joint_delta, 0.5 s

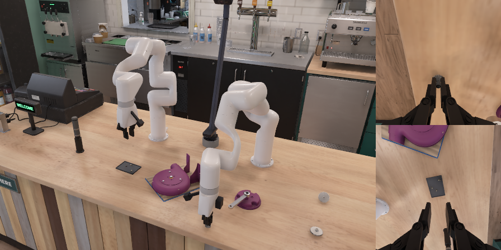R joints 28 -14 -17 130 -4 63 -62, 454 -263 234, 0 0 -100, 96 -26 0, 28. L joints 28 39 -23 97 20 47 -94, 646 243 41, 1 0 -100, -100 0 -1, 8. Camera 1584 590 962, -81 -38 -44, -43 90 0

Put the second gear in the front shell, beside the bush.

L512468491504485526522492
